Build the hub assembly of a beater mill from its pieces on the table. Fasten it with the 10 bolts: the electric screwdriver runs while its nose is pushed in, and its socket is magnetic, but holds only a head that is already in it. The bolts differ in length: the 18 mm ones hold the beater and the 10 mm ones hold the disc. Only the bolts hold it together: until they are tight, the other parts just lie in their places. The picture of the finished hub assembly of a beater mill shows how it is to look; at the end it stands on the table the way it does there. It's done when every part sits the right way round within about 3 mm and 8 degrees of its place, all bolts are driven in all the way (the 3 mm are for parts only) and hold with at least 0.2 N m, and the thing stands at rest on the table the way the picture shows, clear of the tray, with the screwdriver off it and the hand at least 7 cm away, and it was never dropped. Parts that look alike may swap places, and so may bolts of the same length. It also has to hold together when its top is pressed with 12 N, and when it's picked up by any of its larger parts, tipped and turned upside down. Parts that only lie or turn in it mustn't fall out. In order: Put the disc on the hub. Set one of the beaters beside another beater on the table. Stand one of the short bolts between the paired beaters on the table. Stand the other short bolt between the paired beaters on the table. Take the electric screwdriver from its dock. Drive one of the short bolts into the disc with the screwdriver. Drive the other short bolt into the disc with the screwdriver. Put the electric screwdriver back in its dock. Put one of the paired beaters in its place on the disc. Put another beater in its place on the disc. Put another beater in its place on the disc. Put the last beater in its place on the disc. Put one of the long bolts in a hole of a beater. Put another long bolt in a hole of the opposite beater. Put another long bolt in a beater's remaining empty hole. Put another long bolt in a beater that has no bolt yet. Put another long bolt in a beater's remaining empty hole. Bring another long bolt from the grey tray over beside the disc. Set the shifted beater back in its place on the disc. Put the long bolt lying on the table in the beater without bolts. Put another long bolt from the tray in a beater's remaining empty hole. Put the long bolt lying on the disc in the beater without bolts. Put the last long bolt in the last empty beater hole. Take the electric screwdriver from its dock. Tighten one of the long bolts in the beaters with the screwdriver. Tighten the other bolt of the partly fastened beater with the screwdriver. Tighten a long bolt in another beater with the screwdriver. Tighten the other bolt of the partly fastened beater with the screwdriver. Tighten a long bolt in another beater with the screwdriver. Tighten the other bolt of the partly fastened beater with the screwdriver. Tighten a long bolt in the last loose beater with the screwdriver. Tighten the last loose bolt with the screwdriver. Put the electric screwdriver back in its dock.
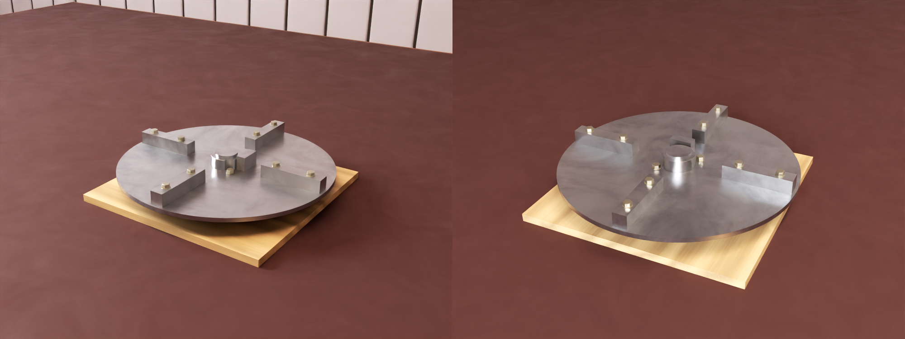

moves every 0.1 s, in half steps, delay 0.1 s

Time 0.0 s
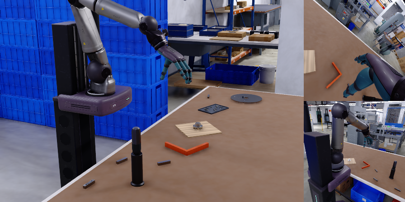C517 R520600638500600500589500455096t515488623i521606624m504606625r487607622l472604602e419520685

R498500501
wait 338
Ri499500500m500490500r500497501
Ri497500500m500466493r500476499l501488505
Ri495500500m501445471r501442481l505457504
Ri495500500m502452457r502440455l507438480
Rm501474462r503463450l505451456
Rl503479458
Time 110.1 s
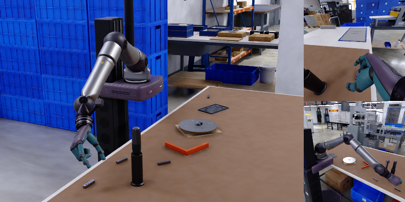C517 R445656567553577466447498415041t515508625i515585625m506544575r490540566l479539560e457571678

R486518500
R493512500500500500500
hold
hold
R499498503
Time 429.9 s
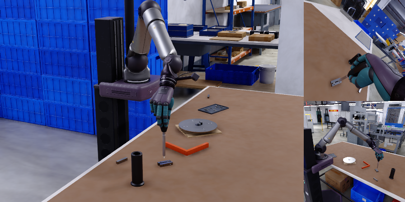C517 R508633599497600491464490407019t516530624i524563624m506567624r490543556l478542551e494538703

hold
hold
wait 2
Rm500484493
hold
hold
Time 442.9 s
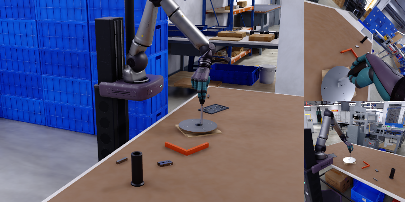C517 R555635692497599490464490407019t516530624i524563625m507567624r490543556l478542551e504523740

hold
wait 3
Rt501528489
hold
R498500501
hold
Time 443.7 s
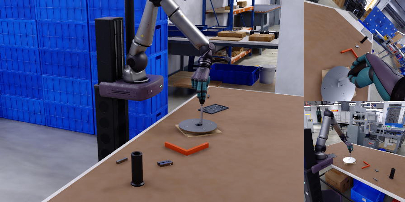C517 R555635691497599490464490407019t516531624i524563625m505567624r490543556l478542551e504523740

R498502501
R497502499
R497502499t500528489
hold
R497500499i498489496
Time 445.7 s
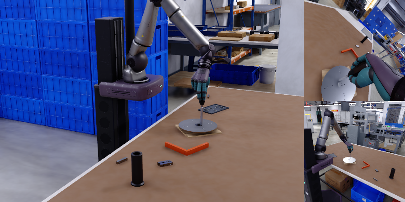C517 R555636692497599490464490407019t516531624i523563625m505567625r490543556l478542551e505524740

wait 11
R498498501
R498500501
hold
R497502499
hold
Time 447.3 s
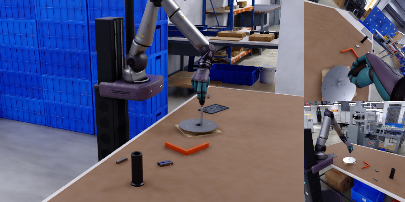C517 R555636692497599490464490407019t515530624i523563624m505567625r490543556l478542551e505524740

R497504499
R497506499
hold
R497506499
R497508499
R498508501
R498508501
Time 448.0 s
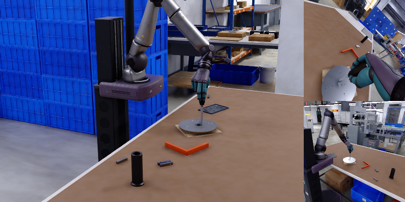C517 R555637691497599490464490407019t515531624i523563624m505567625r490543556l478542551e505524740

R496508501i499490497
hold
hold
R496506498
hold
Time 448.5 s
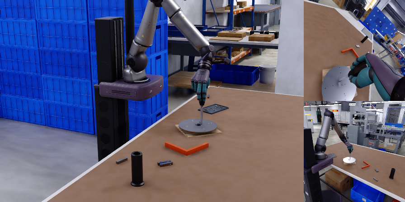C517 R555637692497599490464490407019t514531624i524563625m505567625r490543556l478542551e505524740

R497506499
hold
R497506502
hold
hold
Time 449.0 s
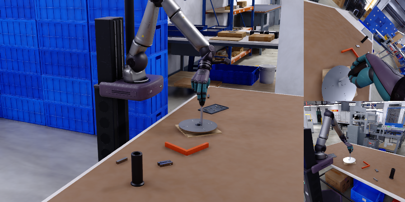C517 R555637691497599490464490407019t514531624i524563625m505567625r490543556l478542551e506524740

Rm500483492
hold
Rt502528488
hold
R496506501
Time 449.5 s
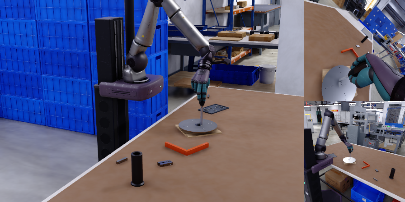C517 R555637692497599490464490407019t514531624i524563625m505567624r490543556l478542551e506524740

Rt502528489
R497508499
hold
hold
hold
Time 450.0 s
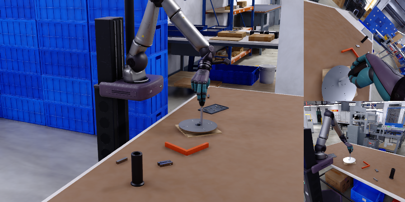C517 R555637692497599490464490407019t515531624i524563625m505567624r490543556l478542551e506524739

R497506499
hold
hold
R497506499
hold
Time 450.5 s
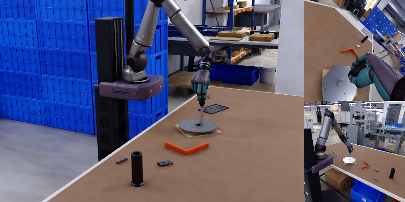C517 R555638691497599490464490407019t515531624i524563625m505567624r490543556l478542551e506524739

hold
R497506499
hold
R496508501t509528489
Rt513529489i498494498
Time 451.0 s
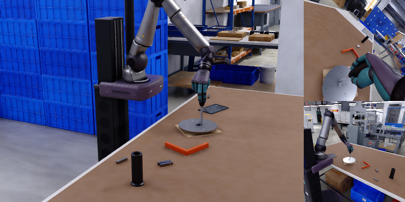C517 R555638691498599490464490407019t507530623i524560624m507569625r490543556l478542551e506524739

Rt512529489m499481492
R496506501i498490496
Rt504528489
Ri498488496
hold
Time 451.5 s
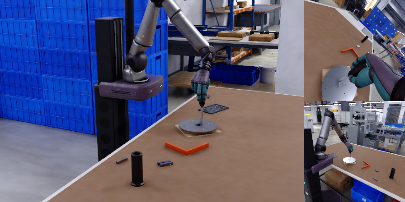C517 R555638691497599490464490407019t516531624i524563625m506567624r490543556l478542551e506524739

hold
R497504499
R497500499
R497498499
R497496499
R497494499
hold
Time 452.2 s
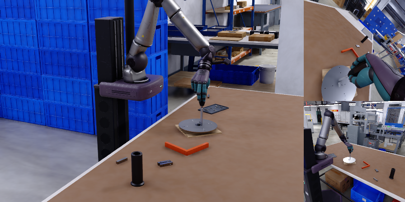C517 R555637691497599490464490407019t516531624i524563625m506567624r490543556l478542551e506524740

hold
hold
hold
hold
hold
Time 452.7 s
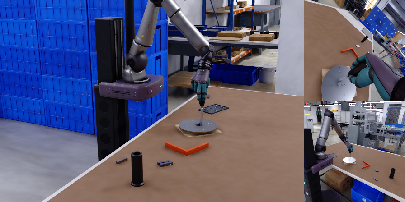C517 R554637691497599490464490407019t516531624i524563625m506567625r490543556l478542551e505524740

hold
Rt502528489
hold
hold
hold
hold
hold
hold
Rm500483493
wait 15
R497496499t501527489
R496484498
R496468493
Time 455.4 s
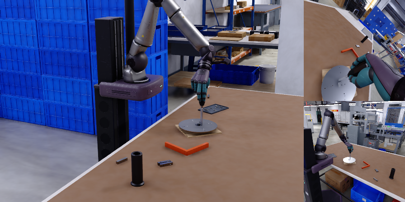C517 R554637691497599490464490407019t516531624i524563625m506567625r490543556l478542551e505524740

R490446481
R482436466
R473436444
R465442425
R456454412
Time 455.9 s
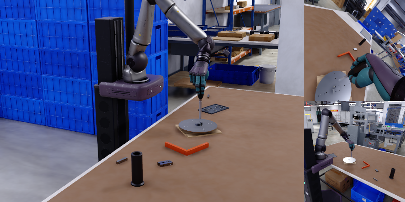C517 R551626684497599490464490407019t515531624i524563625m506567625r490543556l478542551e498521742

R453462404
R450472401
R449476400e487502477
R447484398
R449488397
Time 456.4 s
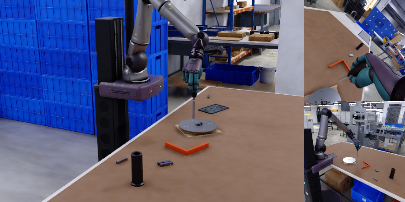C517 R541619663497600491464490407019t515531624i524563625m506567625r490543556l478542551e493520741

R452494398
R452498398
R448504395
R444508396
R444510396
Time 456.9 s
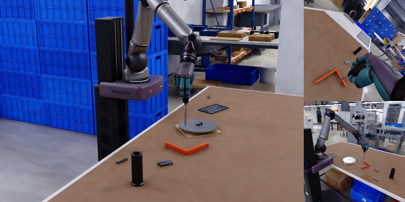C517 R530619639497600491464490407019t515531624i524563625m506567625r490543556l478542551e494523732

R444512400
R447516401i497488496m500483492e498528435
R450522401
R453528407
R459534412
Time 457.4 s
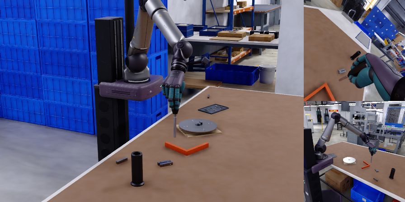C517 R518623616497600491464490407019t515531624i523563625m507567625r490543556l478542551e495528718

R466536427
R472536442
R481534460
R488530474
R493526486
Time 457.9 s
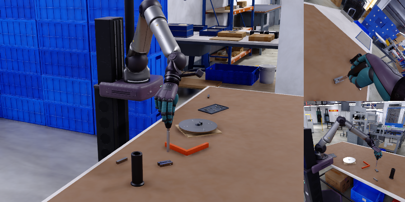C517 R512632602497600491464490407019t515531624i523563625m507567625r490543556l478542551e495536705

R496520493t502527489
R496516498
R498510501
hold
hold
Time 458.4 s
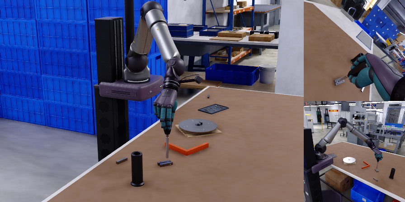C517 R511636600497599490464490407019t515531624i523563625m507567625r490543556l478542551e496539702

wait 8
Ri499488496
hold
hold
hold
hold
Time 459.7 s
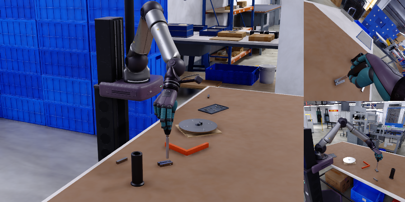C517 R511636600497599490464490407019t515531624i524563625m507567625r490543556l478542551e497539702

hold
hold
Rt503527489
hold
hold
hold
hold
hold
hold
hold
hold
Rt502527489
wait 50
R501500504
R502504506
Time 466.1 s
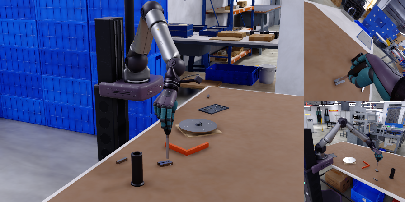C517 R511636600497599490464490407019t516531624i524563625m507567624r490543556l478542551e497539702

R503508508
R504510509
R503510508
R502508506
hold
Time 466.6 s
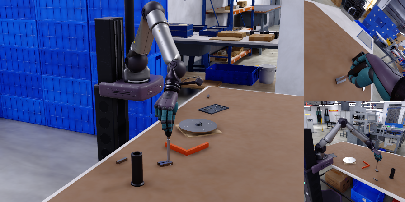C517 R512639601497599490464490407019t516531624i524563625m507567624r490543556l478542551e498540702

R499502503
hold
R499500503
hold
R499498503
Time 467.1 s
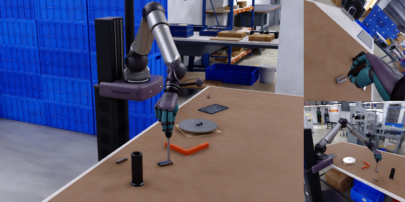C517 R512640601497599490464490407019t516531624i524563625m507567624r490543556l478542551e499540702

hold
hold
hold
hold
hold
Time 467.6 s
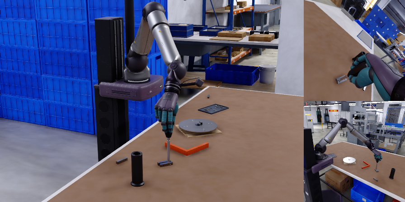C517 R512640601497599490464490407019t516531624i524563625m507567624r490543556l478542551e499540702

hold
hold
hold
hold
hold
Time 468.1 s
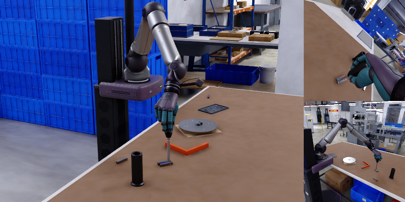C517 R512640601497599490464490407019t516531624i524563625m507567624r490543556l478542551e499540702

hold
hold
hold
hold
hold
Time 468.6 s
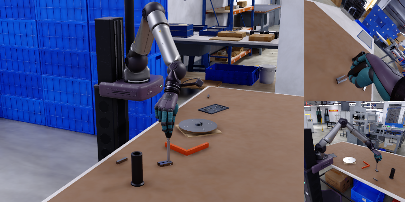C517 R512640601497599490464490407019t516531624i524563625m507567624r490543556l478542551e499540702

hold
hold
hold
hold
hold
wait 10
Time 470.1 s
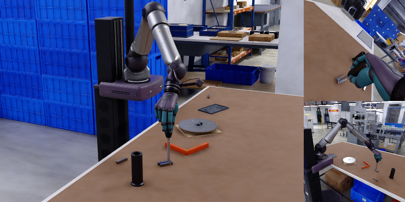C517 R512640601497599490464490407019t516531624i524563625m507567624r490543556l478542551e499540702

R498494504
R497486502
R494480502e484494501
R493478500
R494484502
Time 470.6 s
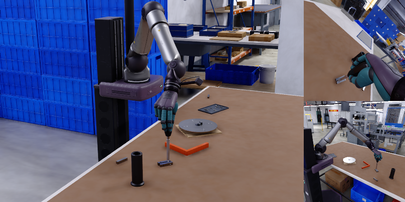C517 R512638601497599490464490407019t516531624i524563625m507567624r490543556l478542551e498540702

R496488501
R499494503
hold
hold
hold
hold
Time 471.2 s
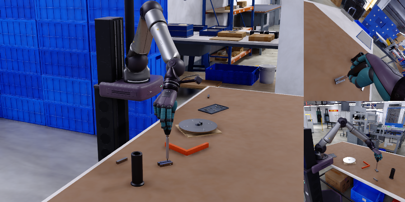C517 R511637601497599490464490407019t516531624i524563625m507567624r490543556l478542551e496539703

hold
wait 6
Rm498483492
hold
hold
hold
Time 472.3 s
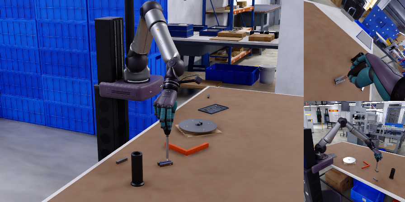C517 R511637601497599490464490407019t516531624i524563625m505567624r490543556l478542551e496539703

hold
hold
Rt501527490
hold
hold
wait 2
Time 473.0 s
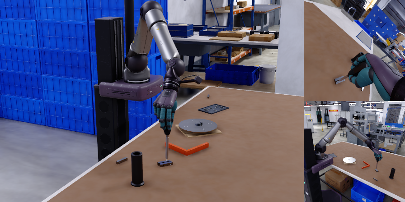C517 R511637601497599490464490407019t516531624i524563625m505567624r490543556l478542551e496539703

hold
Rt500527489
hold
hold
hold
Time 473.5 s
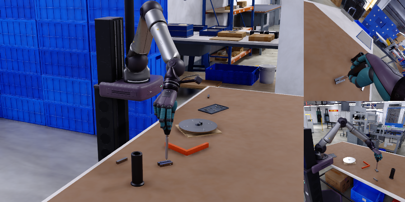C517 R511637601497599490464490407019t516531624i523563625m505567624r490543556l478542551e496539703

hold
hold
hold
hold
hold
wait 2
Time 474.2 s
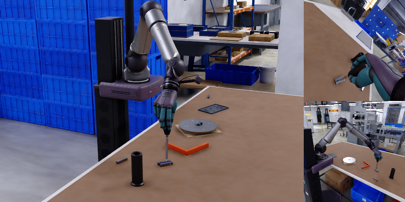C517 R511637601497599490464490407019t515531624i523563625m505567624r490543556l478542551e496539703

hold
hold
Rt500527489
Rm501484493
hold
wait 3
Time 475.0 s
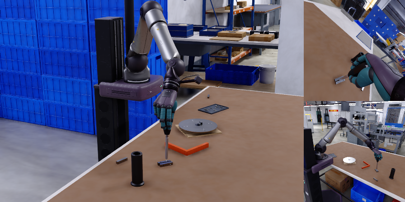C517 R511637601497599490464490407019t514530624i524563625m506567624r490543556l478542551e496539703

hold
Rt502527489
hold
hold
hold
hold
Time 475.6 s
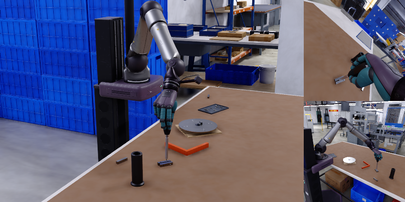C517 R511637601497599490464490407019t514530624i524562625m506567624r490543556l478542551e496539703

Rt503528489
hold
hold
hold
hold
hold
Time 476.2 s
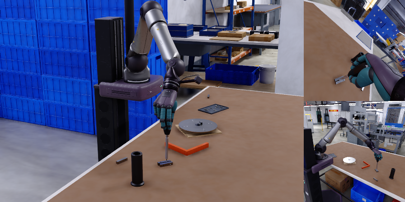C517 R511637601497599490464490407019t515530624i524562625m506567624r490543556l478542551e496539703

hold
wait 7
Rt503528489
hold
hold
hold
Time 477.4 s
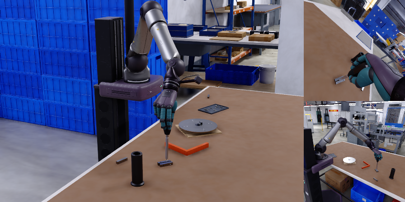C517 R511637601497599490464490407019t515530624i524562625m506567624r490543556l478542551e496539703

hold
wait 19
Rt503528488
hold
Rm499485494
hold
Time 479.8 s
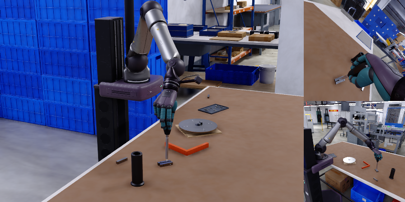C517 R511637601497599490464490407019t516530624i524563625m506567624r490543556l478542551e496539703

Ri498488496
hold
hold
hold
hold
hold
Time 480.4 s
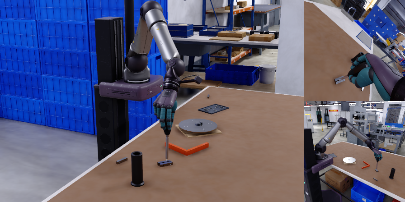C517 R511637601497599490464490407019t516531624i524563625m506567624r490543556l478542551e496539703

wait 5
Rt501527489
hold
hold
hold
hold
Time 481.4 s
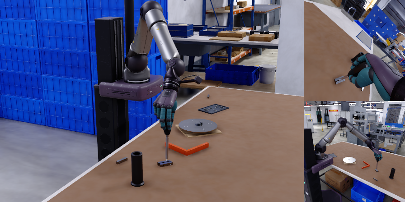C517 R511637601497599490464490407019t516531624i524563625m506567624r490543556l478542551e496539703

hold
hold
hold
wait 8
R501490504
R503480508t500527489
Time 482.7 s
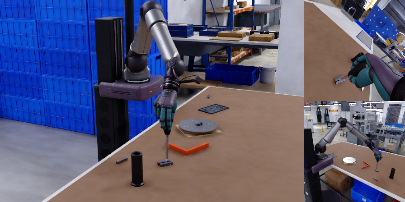C517 R511637601497599490464490407019t516531624i524563625m506567624r490543556l478542551e496539703

R507462522
R515444541
R523436564502500499500
R529438584t502527489
R534448595
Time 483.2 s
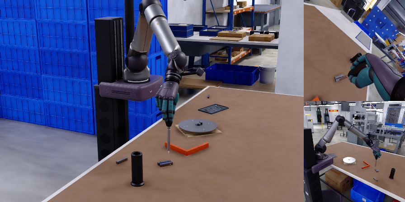C517 R514629607497599490464490407019t515531624i524563625m506567624r490543556l478542551e495534709

R538458602
R539468606i498488495
R538474612e485468572
R537478615
R540480615
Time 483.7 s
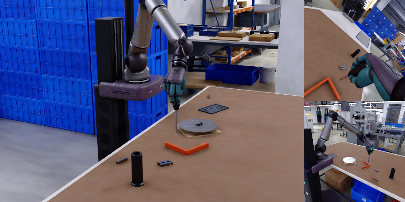C517 R522620630497600491464490407019t515531624i524563624m506567624r490543556l478542551e494525726

R540484615i498488496m500484493
R541488617502500499500
R539492618
R541496617
R540500615
